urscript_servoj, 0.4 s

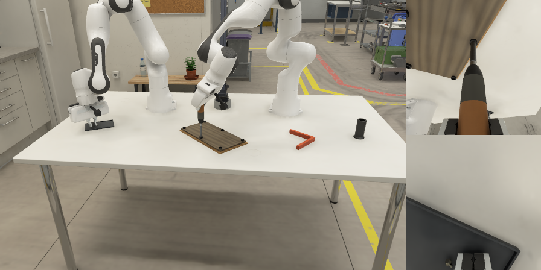R joints -62 22 17 149 22 11 60, 362 -642 782, 12 15 -98, 79 -61 0, 2. L joints 27 16 15 126 42 34 -103, 464 -56 934, -16 -45 -88, 94 -34 1, 30. Camera 1842 160 1439, -90 -14 -42, -14 99 -3
servoj([-1.0798, 0.3890, 0.3037, 2.6046, 0.3867, 0.2000, 1.0542]) # right
rq_move(250) # right
servoj([0.4708, 0.2847, 0.2704, 2.1996, 0.7327, 0.5987, -1.7931]) # left
rq_move(159) # left

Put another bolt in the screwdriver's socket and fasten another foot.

servoj([-0.7275, 0.1627, 0.0240, 2.6879, 0.0454, 0.2901, 1.3897]) # right
rq_move(255) # right
servoj([0.4700, 0.2938, 0.2708, 2.1989, 0.7335, 0.5932, -1.7974]) # left
rq_move(255) # left
